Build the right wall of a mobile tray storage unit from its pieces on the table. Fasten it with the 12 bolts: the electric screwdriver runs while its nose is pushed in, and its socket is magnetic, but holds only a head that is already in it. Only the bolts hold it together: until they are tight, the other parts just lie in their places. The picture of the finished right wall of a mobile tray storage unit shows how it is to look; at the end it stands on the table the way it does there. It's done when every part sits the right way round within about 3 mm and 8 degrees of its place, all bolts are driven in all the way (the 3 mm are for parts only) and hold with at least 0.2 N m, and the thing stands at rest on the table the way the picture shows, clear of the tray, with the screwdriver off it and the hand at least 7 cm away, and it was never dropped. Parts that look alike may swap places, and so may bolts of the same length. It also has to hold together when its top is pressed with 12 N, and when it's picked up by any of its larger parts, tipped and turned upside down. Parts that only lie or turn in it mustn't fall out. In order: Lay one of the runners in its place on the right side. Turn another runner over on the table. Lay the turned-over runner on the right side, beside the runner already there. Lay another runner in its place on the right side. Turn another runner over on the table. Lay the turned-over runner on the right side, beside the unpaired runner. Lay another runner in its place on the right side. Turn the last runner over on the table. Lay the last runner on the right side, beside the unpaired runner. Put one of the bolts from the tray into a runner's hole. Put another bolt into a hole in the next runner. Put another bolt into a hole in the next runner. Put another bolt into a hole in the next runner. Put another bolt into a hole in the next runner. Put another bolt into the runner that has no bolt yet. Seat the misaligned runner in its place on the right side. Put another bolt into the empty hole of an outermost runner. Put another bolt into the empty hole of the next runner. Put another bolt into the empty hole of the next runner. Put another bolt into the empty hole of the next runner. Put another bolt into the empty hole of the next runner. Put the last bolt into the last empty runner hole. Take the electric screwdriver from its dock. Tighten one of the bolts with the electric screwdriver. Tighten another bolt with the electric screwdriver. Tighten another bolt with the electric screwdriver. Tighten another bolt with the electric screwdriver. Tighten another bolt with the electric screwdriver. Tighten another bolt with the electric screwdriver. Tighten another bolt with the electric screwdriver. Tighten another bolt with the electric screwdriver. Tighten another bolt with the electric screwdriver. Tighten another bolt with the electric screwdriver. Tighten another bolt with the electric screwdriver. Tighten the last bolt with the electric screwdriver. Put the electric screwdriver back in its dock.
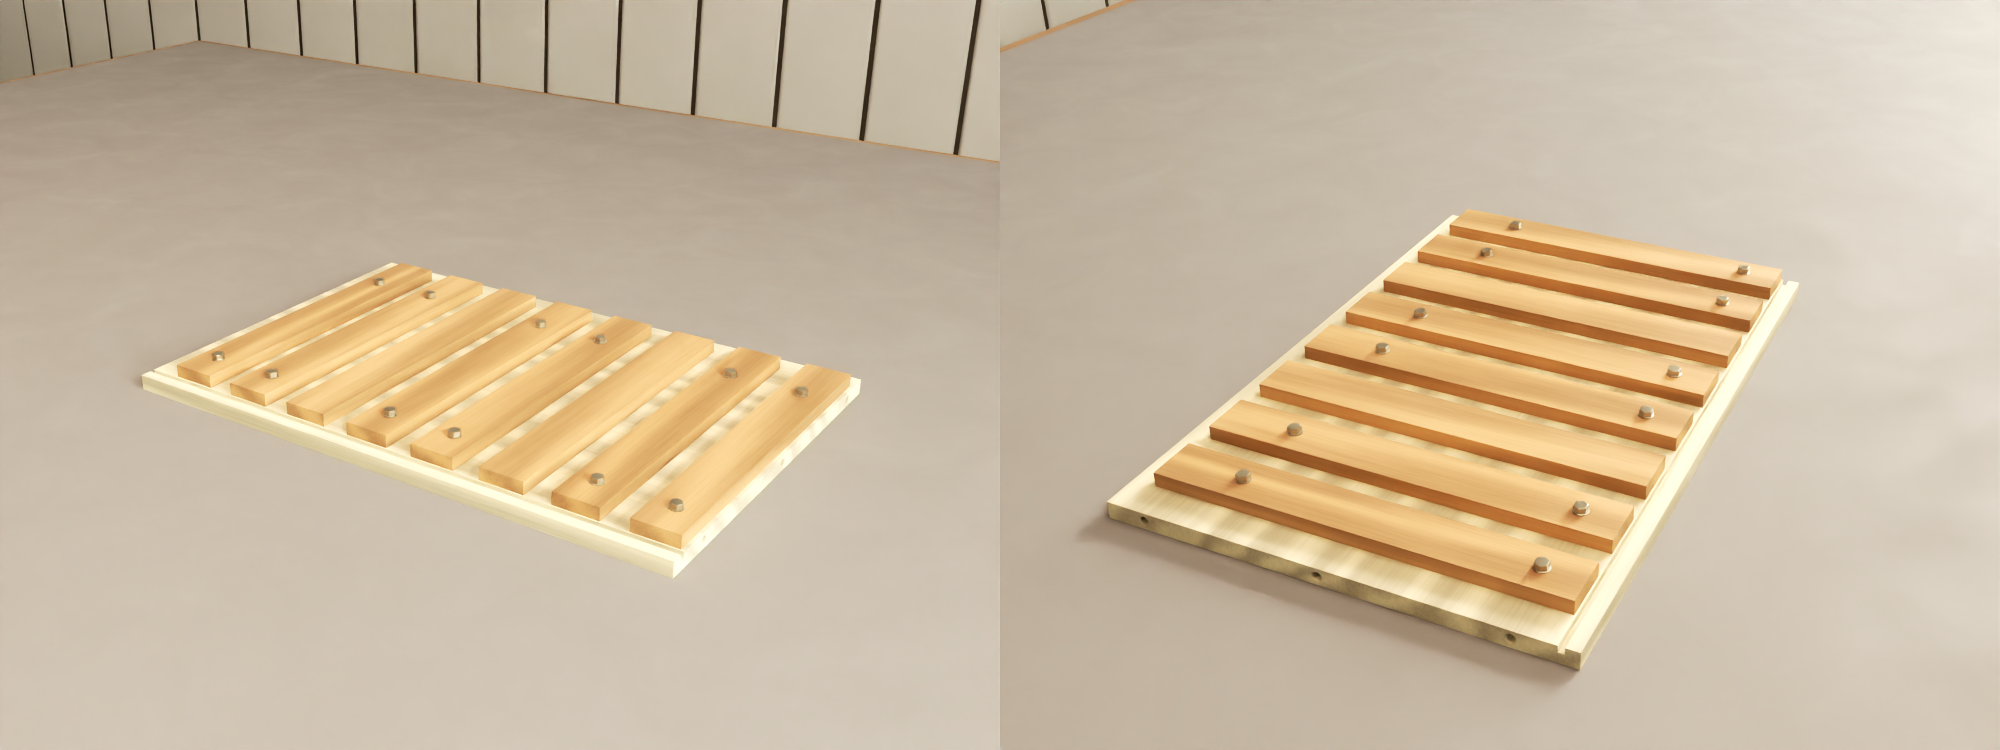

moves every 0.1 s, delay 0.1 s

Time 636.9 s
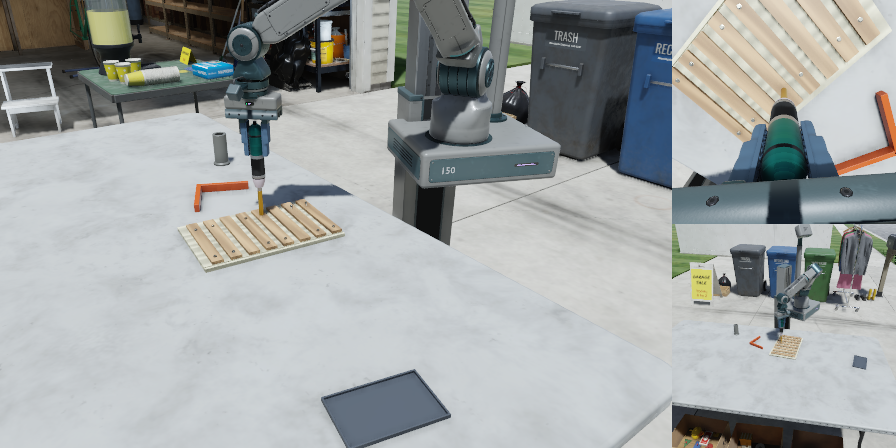C527 R457601533500600501401500517029e535503522

R500504500
hold
hold
hold
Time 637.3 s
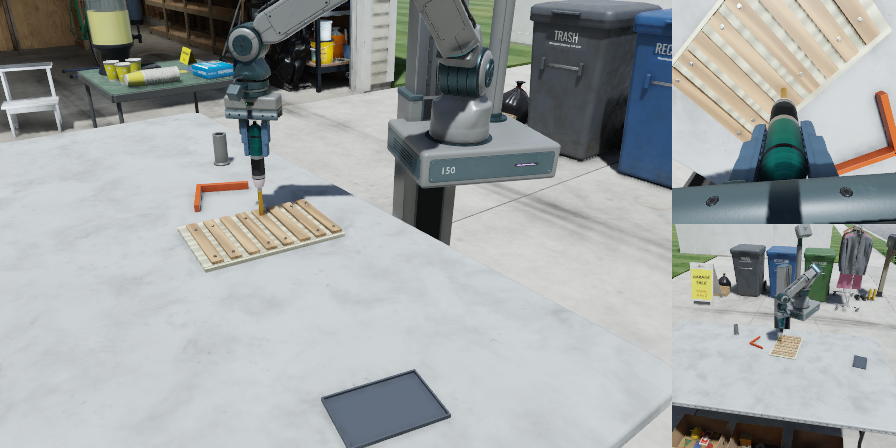C527 R457601533500600501401500517029e535503522

hold
hold
hold
hold
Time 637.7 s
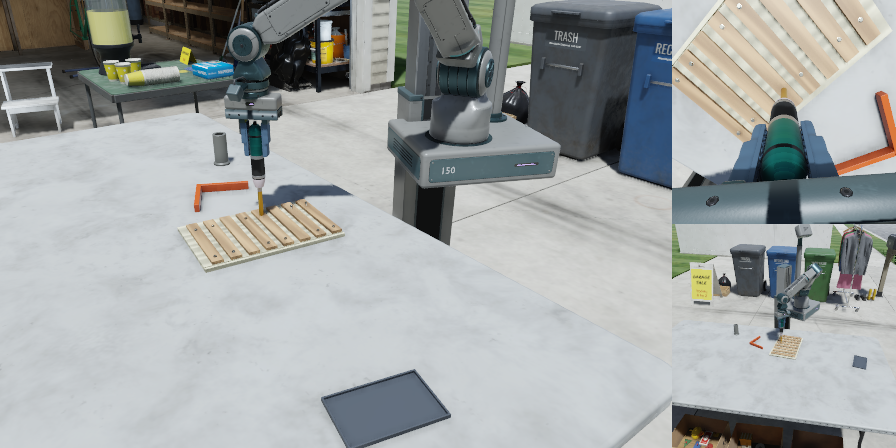C527 R457601533500600501401500516029e535503522

hold
hold
hold
hold
R503503502499500502500
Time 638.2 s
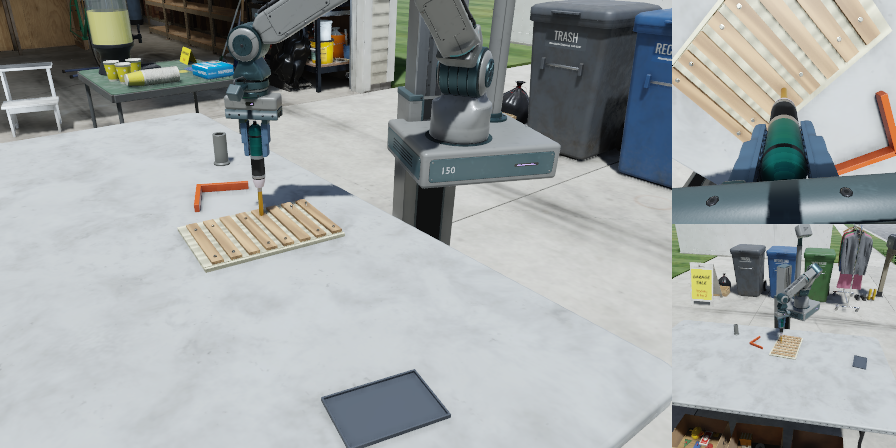C527 R457601533500600501401500517029e535503522

R507502505497501505500
R512502508495501509500
R514503509493501511500
R515504510493501511500
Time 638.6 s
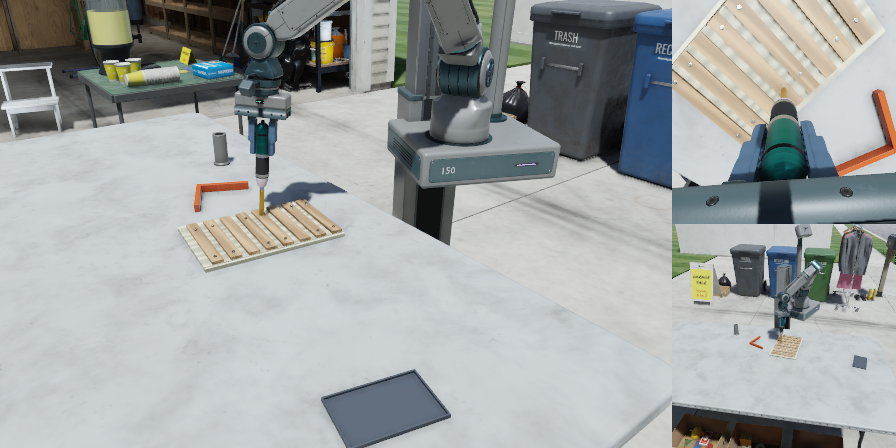C527 R462601536488599493402489518029e541495528

R515505510493500511500
R515506510493500511500
R516506510493500511500
R514507509494500510500
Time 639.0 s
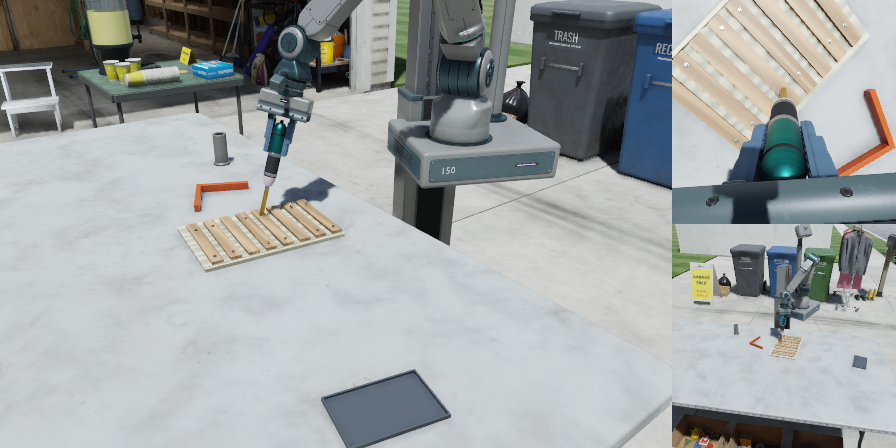C527 R468603540470594482406474520029e546484542

R512507508495500508500
R509506507497500505500
R507503506499500502500
R506501504500500501500
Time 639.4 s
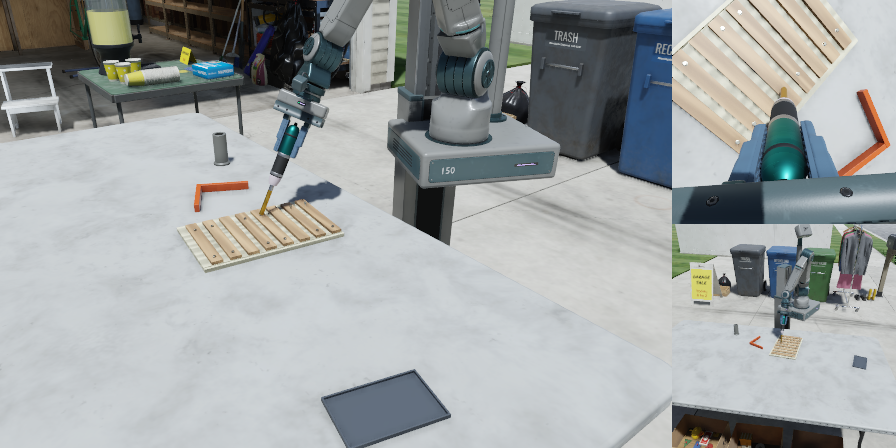C527 R472604542461589476408466522029e546480552

R504497503
R503494500501500499500
R502490499502500496500
R500488499504500493500
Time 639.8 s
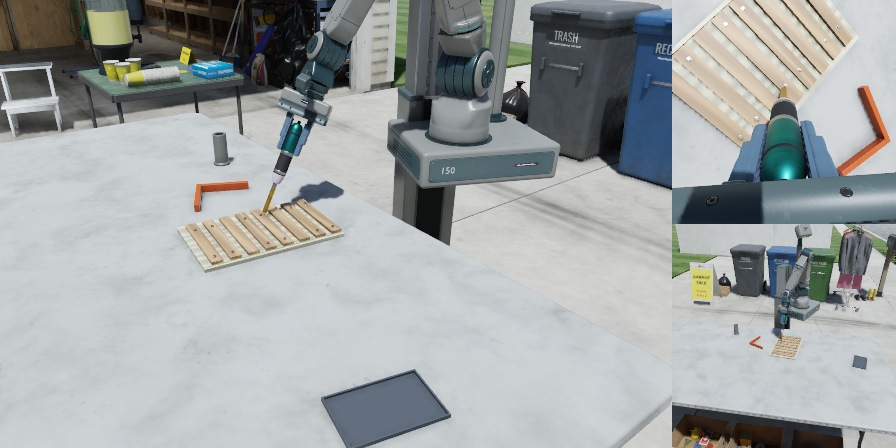C527 R473602543463590478408468521029e548479553

R498488499507500488500
R497488499509501484500
R496489498512501482500
R496490499513500482500
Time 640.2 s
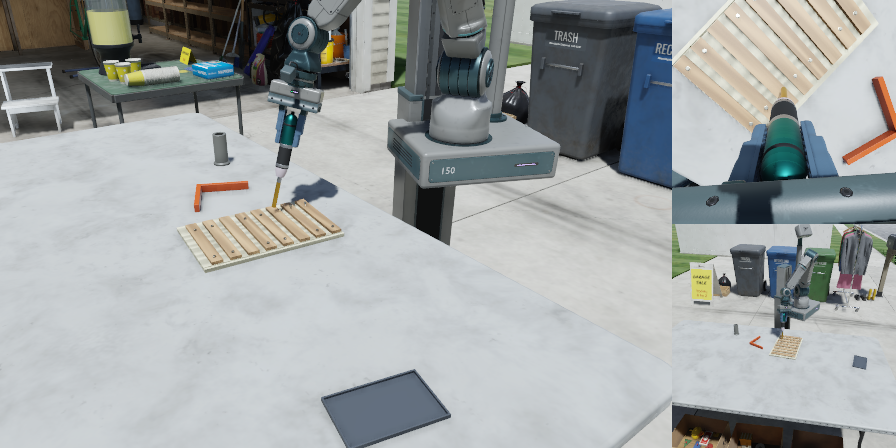C527 R472597542483598490403486519029e549484541

R497495498511499485500
R497500499507499490500
R499502499503499495500
R500500500501500498500
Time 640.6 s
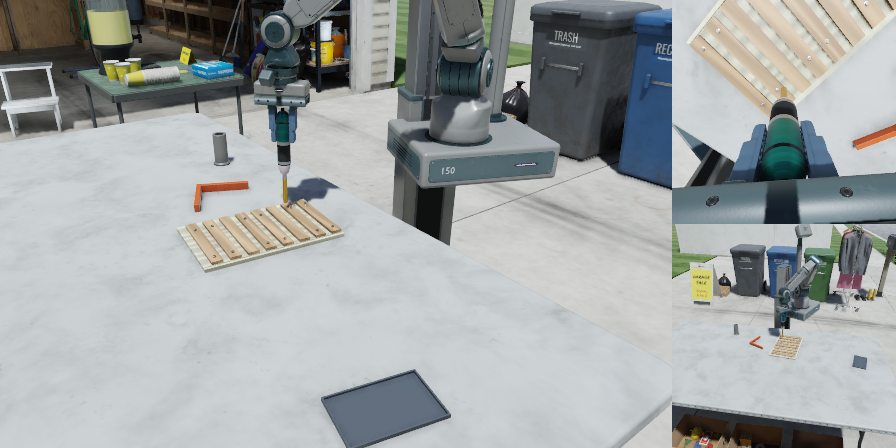C527 R471597542499600501401499517029e545491531

hold
R500499500
hold
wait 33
R503500500
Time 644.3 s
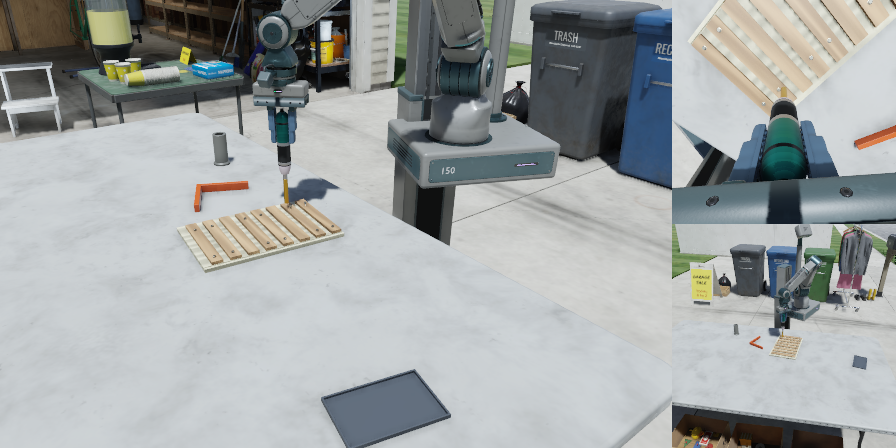C527 R471597542500600501401500517029e545491531

R505500500
R506500501
R505501501
R503502500
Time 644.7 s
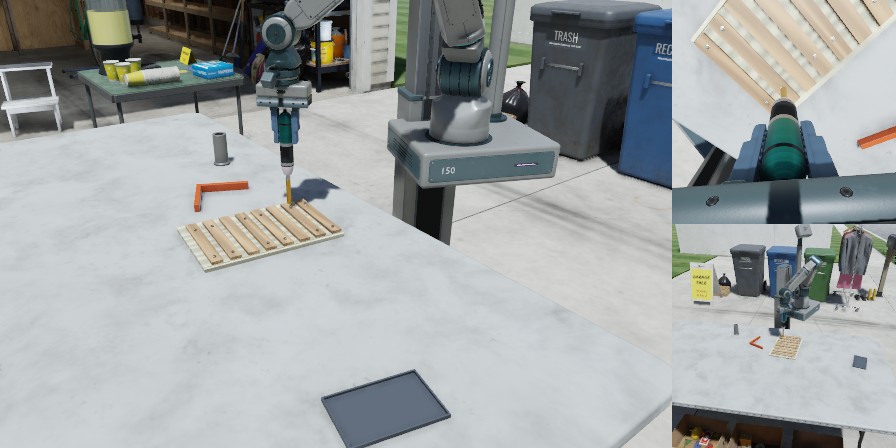C527 R473597542500600501401500517029e546490532

R501503500
R501504500
R500505500
R500506500
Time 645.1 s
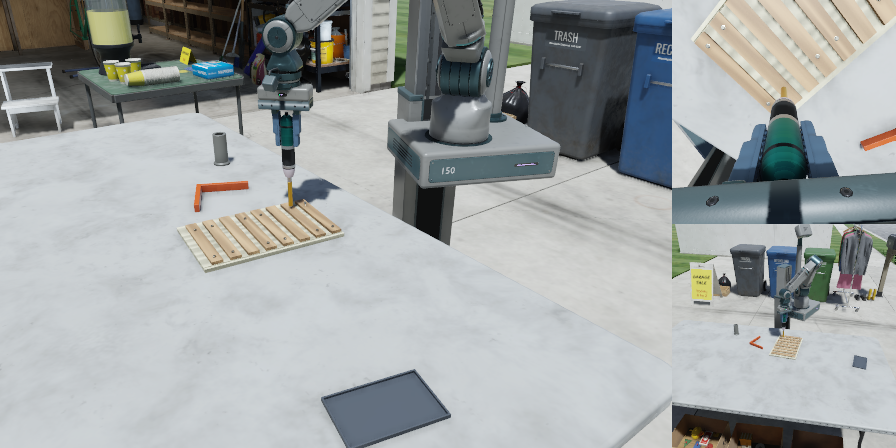C527 R474599542500600501401500517029e545491531

R500506500
R500505500
hold
hold
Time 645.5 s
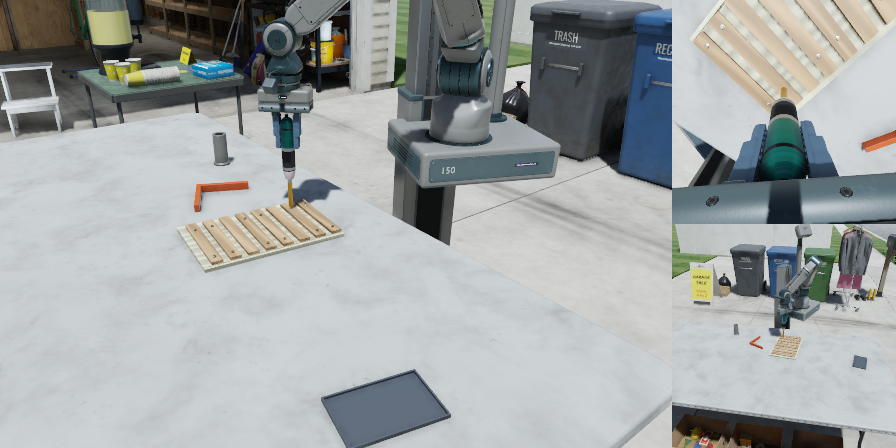C527 R473600542500600501401500517029e545491531

hold
hold
R500504499
hold
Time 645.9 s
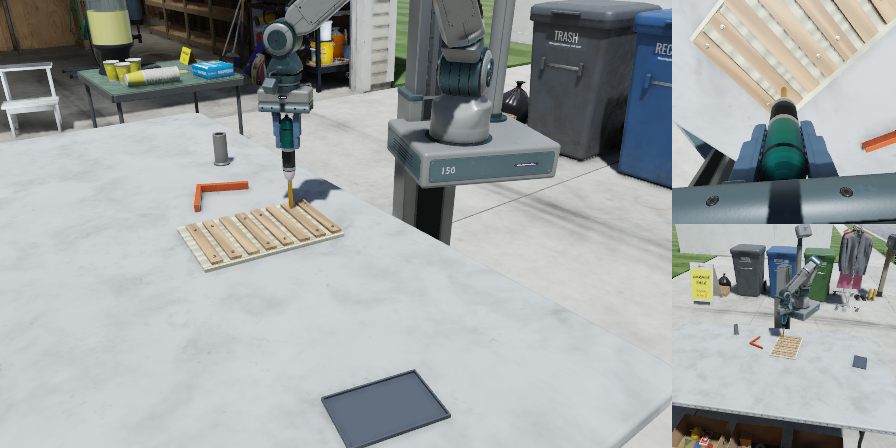C527 R474600542500600501401500517029e545491531

hold
hold
hold
hold
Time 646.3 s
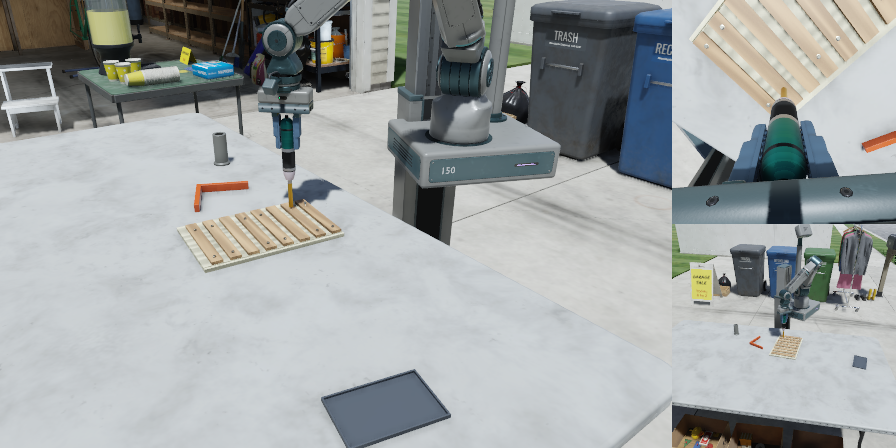C527 R474600542500600502401500517029e545491530

hold
hold
R500504500
hold
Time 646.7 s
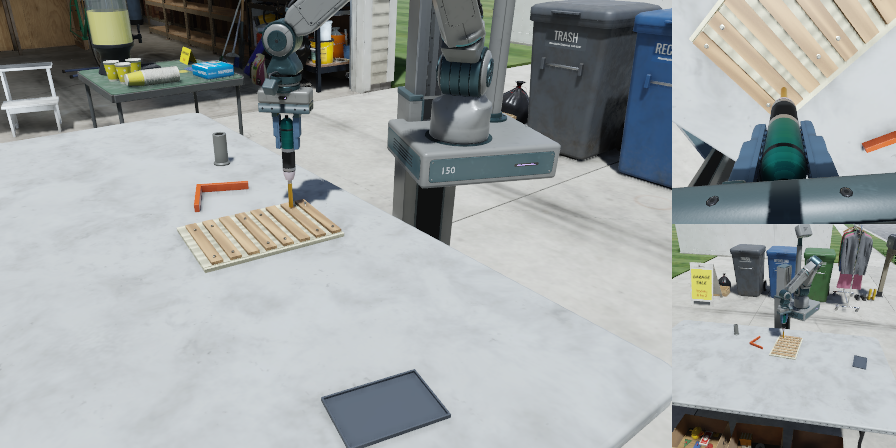C527 R474600542500600502401500517029e545492530

hold
hold
hold
hold
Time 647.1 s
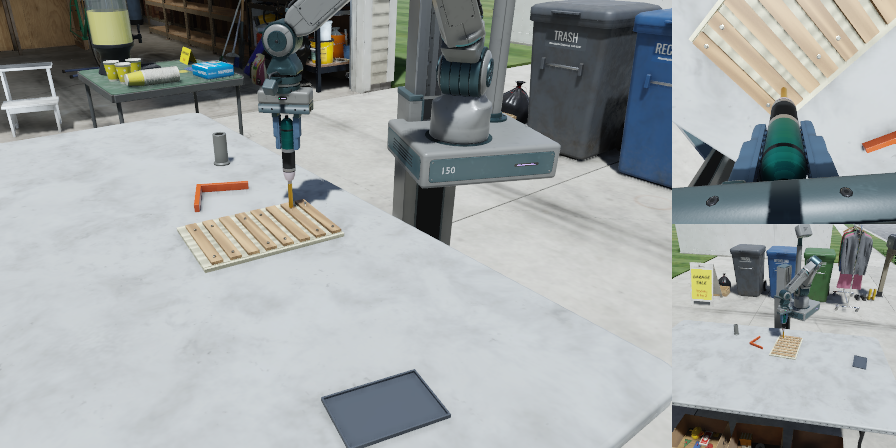C527 R474600542500600501401500517029e545492531

hold
hold
hold
R500504500
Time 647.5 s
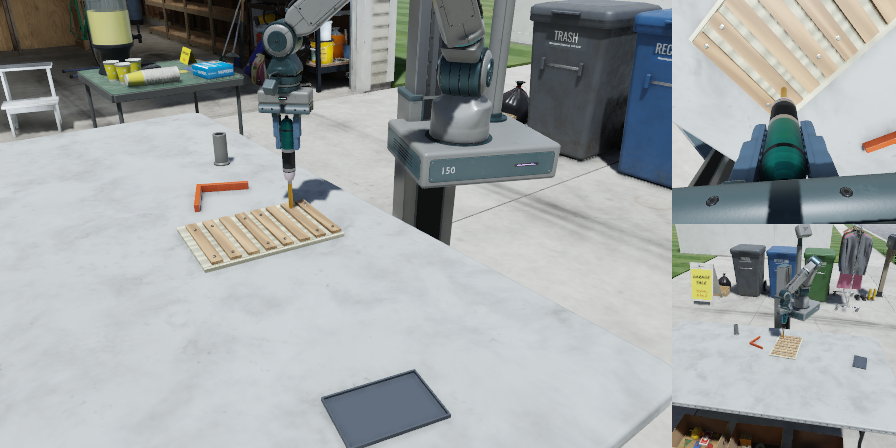C527 R474601542500600501401500517029e545492531

hold
hold
hold
R500503499
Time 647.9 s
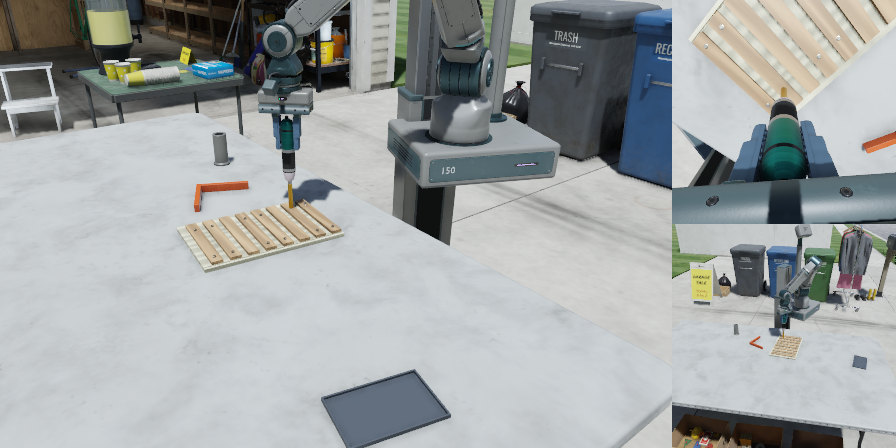C527 R474601542500600501401500517029e544492531

hold
R500504499
hold
hold
